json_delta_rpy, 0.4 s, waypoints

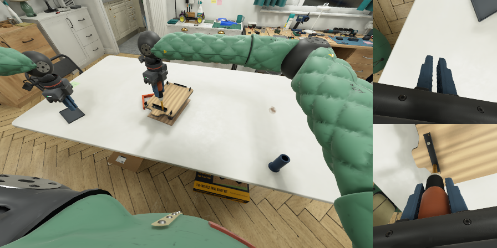R 627 281 210, 2 0 -100, 97 -26 2, 34. L 473 672 162, 0 1 -100, 94 33 0, 9. Camera 134 26 605, 63 15 -76, 24 -97 0

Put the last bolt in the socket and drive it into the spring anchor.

{"right": {"position": {"x": 0.2, "y": -0.3, "z": -6.2}, "rotation": {"roll": 0.0, "pitch": 0.0, "yaw": -0.2}, "grip": 0.00}, "left": {"position": {"x": 0.1, "y": 0.1, "z": 0.0}}}
